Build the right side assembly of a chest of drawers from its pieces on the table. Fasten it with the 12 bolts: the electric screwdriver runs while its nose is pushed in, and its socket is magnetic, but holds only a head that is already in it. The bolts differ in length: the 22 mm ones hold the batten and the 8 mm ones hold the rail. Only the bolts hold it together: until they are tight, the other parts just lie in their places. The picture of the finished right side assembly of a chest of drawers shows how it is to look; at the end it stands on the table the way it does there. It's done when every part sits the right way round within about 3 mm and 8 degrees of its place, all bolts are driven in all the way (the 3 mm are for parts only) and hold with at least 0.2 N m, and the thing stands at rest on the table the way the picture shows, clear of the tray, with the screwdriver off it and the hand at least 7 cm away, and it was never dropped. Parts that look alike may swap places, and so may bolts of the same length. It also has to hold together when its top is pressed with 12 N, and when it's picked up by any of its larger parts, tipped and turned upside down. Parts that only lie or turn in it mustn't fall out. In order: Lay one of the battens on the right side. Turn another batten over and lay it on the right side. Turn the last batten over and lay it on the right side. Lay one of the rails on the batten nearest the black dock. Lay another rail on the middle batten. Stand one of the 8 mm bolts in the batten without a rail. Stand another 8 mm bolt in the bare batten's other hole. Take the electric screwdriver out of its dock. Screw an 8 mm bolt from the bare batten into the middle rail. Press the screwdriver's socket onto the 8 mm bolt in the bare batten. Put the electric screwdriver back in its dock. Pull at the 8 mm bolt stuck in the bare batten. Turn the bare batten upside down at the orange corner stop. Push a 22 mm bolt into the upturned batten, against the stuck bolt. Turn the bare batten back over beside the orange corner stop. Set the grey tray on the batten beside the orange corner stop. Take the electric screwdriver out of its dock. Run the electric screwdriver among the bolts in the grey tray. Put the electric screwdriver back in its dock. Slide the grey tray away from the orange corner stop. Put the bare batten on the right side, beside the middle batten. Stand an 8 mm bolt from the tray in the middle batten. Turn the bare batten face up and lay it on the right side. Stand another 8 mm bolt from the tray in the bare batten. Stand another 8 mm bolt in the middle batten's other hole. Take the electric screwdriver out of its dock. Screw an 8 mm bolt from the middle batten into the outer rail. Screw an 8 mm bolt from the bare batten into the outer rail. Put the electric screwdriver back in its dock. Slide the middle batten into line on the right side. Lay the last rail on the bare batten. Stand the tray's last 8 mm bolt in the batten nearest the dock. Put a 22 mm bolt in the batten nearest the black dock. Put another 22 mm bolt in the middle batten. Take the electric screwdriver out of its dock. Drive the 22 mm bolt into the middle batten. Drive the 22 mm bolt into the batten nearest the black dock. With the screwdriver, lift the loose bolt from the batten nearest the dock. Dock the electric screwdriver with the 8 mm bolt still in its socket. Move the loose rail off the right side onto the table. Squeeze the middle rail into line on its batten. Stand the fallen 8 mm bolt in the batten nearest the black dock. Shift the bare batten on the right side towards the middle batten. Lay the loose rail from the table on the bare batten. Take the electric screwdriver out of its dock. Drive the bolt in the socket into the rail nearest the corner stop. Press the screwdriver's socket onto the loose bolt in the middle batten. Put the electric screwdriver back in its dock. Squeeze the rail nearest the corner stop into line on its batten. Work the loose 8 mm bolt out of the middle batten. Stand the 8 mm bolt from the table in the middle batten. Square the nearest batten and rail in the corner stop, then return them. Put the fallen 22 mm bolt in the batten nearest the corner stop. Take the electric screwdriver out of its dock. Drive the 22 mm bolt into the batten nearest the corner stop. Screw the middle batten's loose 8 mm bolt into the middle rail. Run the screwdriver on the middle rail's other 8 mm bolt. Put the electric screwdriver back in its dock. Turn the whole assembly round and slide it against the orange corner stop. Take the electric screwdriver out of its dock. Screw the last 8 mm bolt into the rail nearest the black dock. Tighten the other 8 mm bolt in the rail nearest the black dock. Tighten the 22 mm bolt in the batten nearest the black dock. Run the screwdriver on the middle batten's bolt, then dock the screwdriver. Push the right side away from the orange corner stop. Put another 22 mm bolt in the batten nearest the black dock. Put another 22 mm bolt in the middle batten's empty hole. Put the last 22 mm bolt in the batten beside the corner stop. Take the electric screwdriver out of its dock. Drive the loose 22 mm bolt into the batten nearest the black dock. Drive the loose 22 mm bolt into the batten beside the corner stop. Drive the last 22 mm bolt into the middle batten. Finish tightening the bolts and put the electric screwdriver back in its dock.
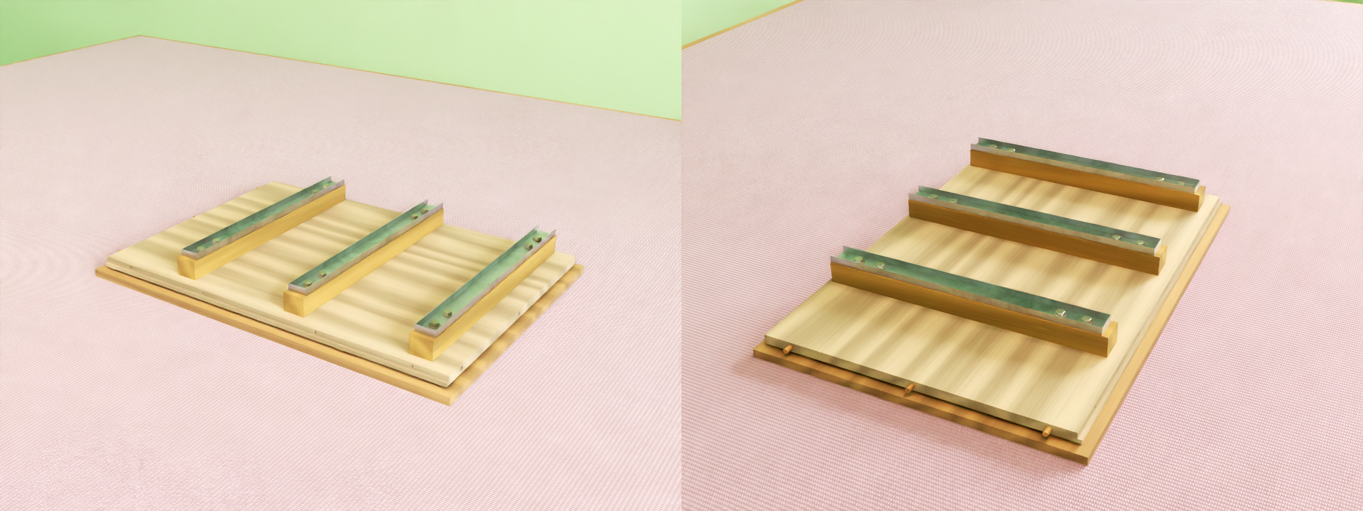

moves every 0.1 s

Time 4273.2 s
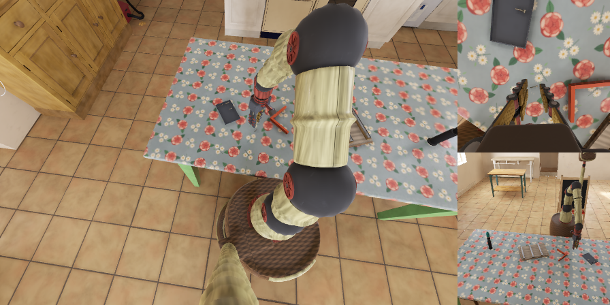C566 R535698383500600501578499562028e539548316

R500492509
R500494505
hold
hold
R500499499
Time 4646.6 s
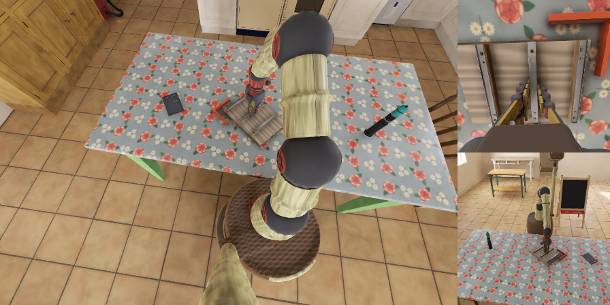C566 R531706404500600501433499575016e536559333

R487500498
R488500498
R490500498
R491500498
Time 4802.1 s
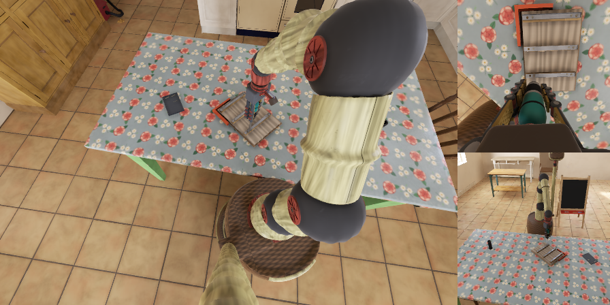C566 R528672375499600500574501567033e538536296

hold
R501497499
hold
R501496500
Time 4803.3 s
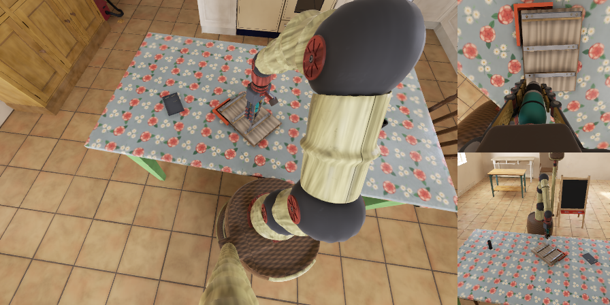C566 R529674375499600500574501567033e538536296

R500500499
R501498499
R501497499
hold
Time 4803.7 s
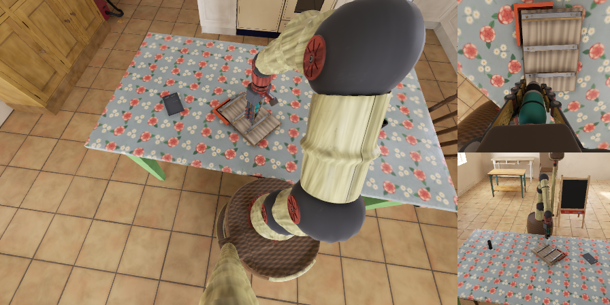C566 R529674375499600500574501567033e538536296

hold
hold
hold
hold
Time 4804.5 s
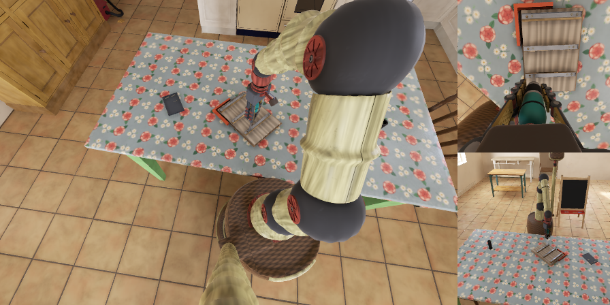C566 R529674375499600500574501567033e538536296

hold
hold
hold
hold
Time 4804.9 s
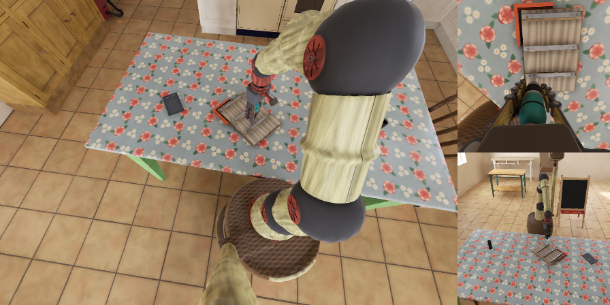C566 R529674375499600500574501567033e538536296

hold
hold
hold
hold
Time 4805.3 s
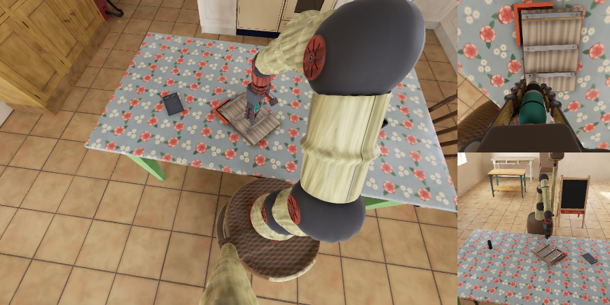C566 R529674375499600500574501567033e538536296

hold
hold
hold
hold
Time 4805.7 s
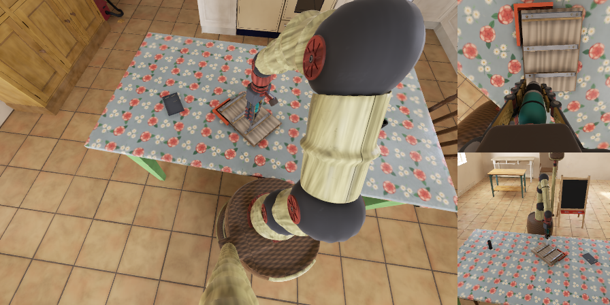C566 R529674375499600500574501567033e538536296

hold
hold
hold
hold
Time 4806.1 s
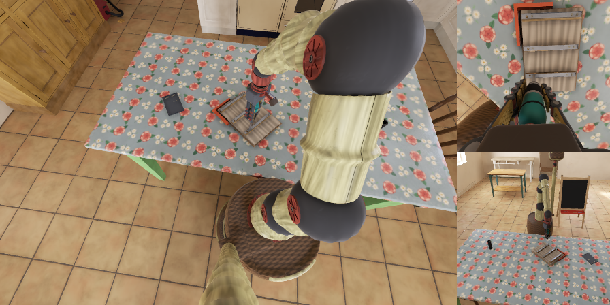C566 R529674375499600500574501567033e538536296

hold
hold
hold
hold
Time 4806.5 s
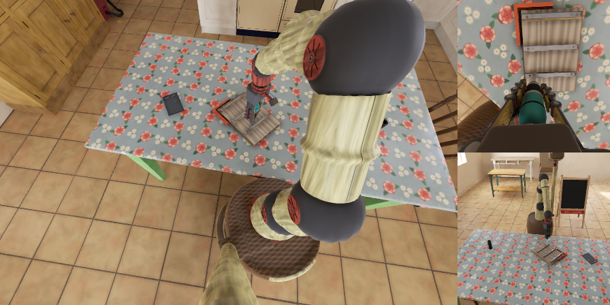C566 R529674375499600500574501567033e538536296

hold
hold
hold
hold
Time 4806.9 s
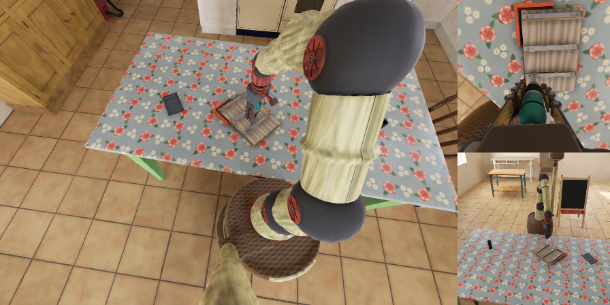C566 R529674375499600500574501567033e538536296

hold
hold
hold
hold
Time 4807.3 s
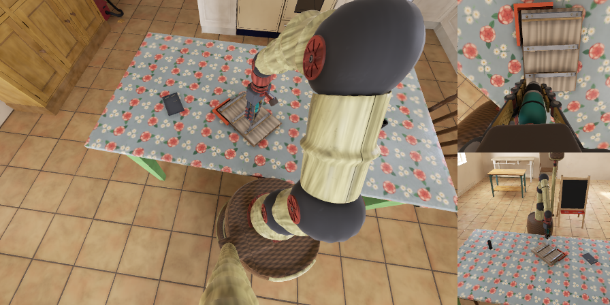C566 R529674375499600500574501567033e538536296

hold
hold
hold
hold
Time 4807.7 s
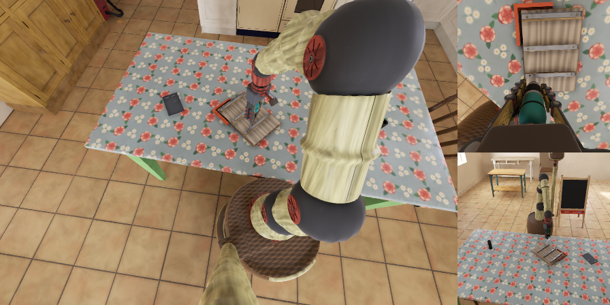C566 R529674375499600500574501567033e538536296

hold
hold
hold
hold
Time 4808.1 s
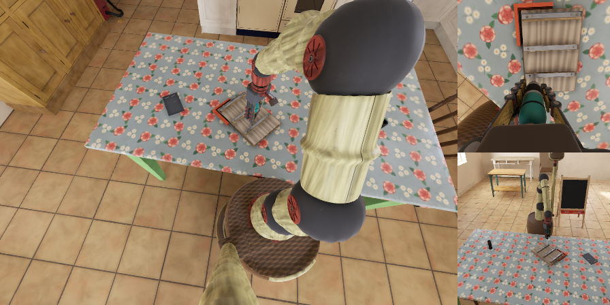C566 R529674375499600500574501567033e538536296

hold
hold
hold
hold
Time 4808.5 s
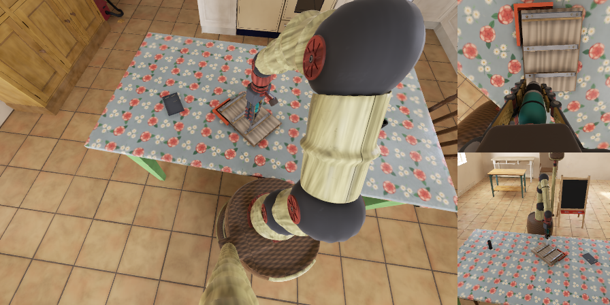C566 R529674375499600500574501567033e538536296

hold
hold
hold
hold
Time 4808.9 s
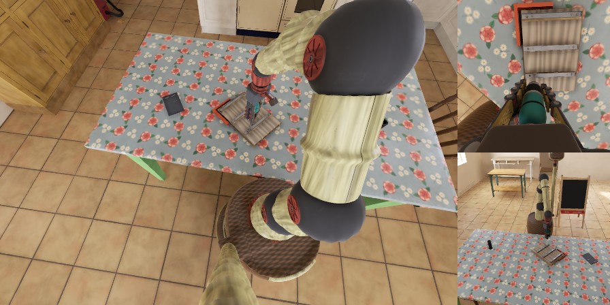C566 R529674375499600500574501567033e538536296

hold
hold
hold
hold
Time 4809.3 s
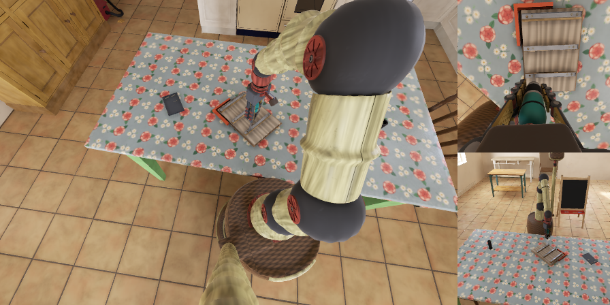C566 R529674375499600500574501567033e538536296

hold
hold
hold
hold
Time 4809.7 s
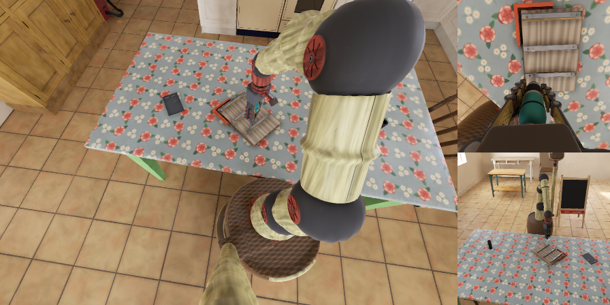C566 R529674375499600500574501567033e538536296

R501499499
R501501498
R501503498
hold
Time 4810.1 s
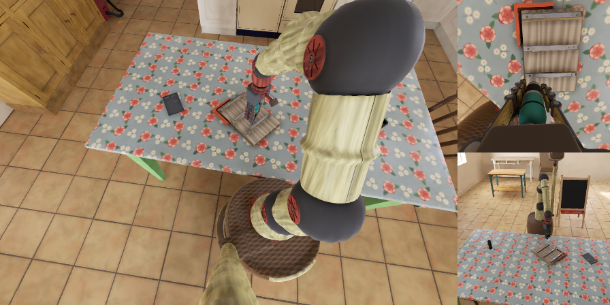C566 R529674375498600501574501567033e538536297

R501502498500501499500
R500502498
hold
R501502499
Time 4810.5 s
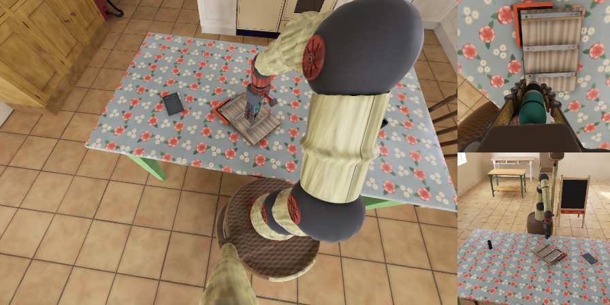C566 R528674376499600501575500567033e538536297

hold
hold
R501502498
hold
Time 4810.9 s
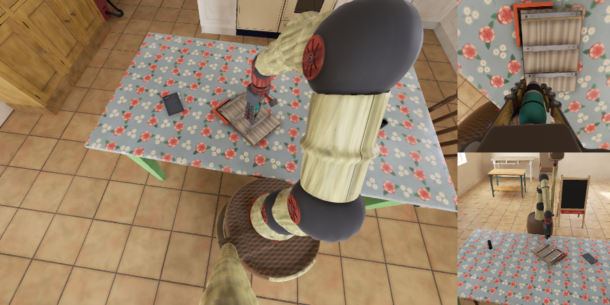C566 R528674376499600501575500567033e538536297

R501502498
hold
hold
R501502498
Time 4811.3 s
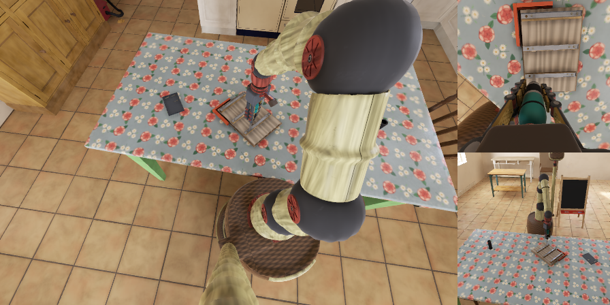C566 R528675376499600501574500567033e538536297

R501503498
hold
R501502498
hold
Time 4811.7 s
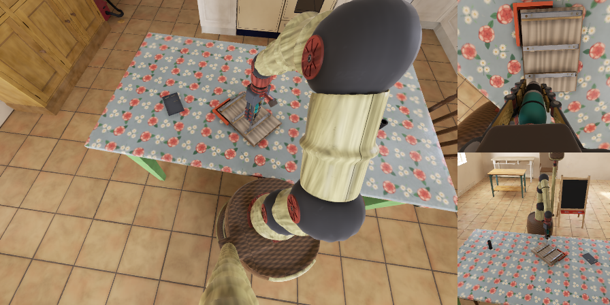C566 R528675376499600501574500567033e538536297

hold
R501502498
hold
R501503498
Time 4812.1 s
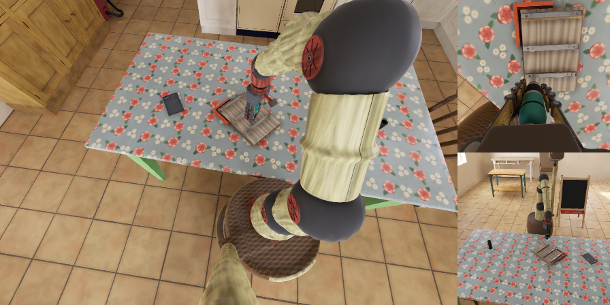C566 R528675376499600501574500567033e538536297

hold
hold
hold
hold
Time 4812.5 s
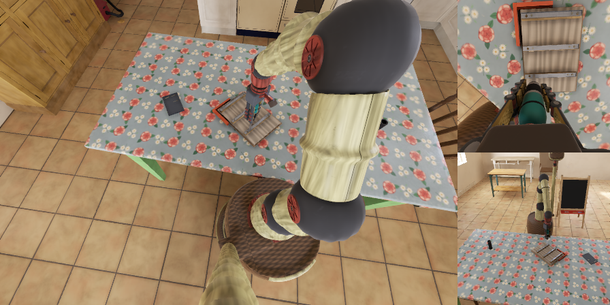C566 R528675376499600501574500567033e538536297

hold
hold
hold
hold
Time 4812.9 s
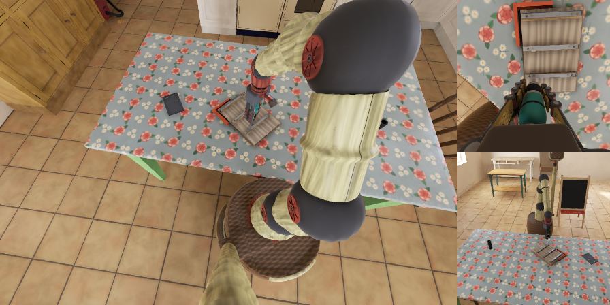C566 R528675376499600501574500567033e538536297

hold
hold
hold
hold
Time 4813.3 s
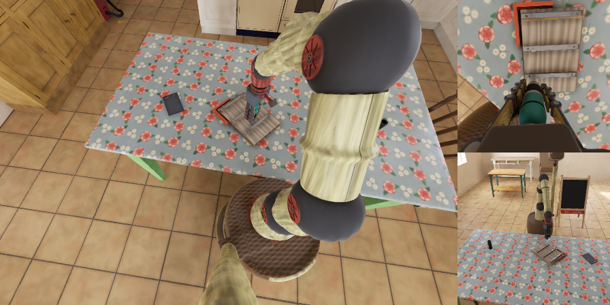C566 R528675376499600501574500567033e538536297

hold
hold
hold
hold
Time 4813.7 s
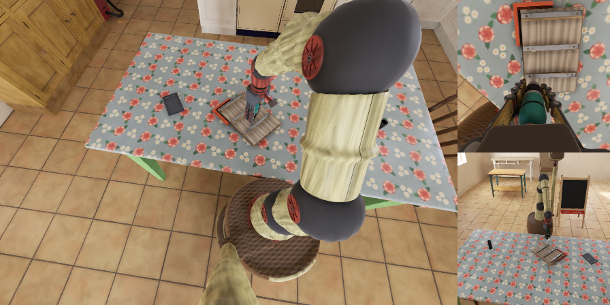C566 R528675376499600501574500567033e538536297

hold
hold
hold
R501500499
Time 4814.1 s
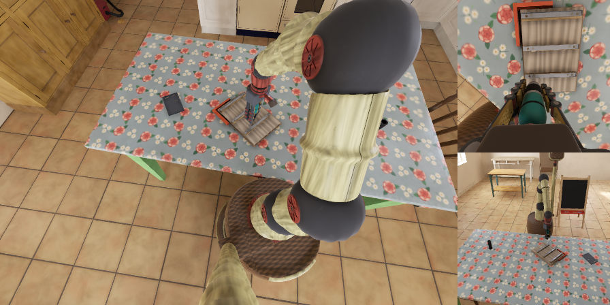C566 R528675376499600501574500567033e538536297

R501499499
hold
hold
R501500499500500500500
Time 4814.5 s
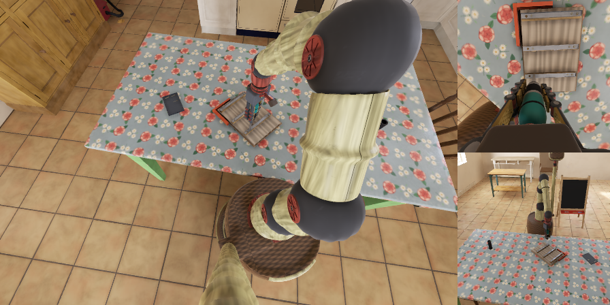C566 R528675376499600501575500567033e538536297

R501500500499500501500
R502500501499500502500
R504500501498500502500
R505500502498500503500
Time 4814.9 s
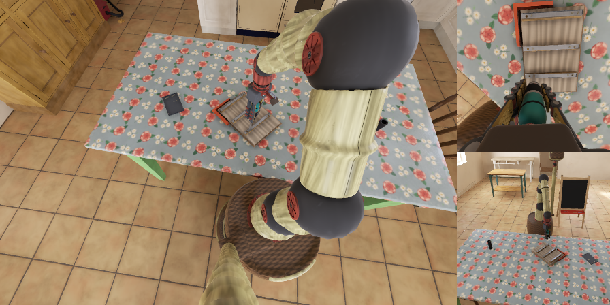C566 R529675376496600498574504567033e538537299

R506501503497500504500
R506501504496500505500
R506502505496500505500
R507502505496500505500
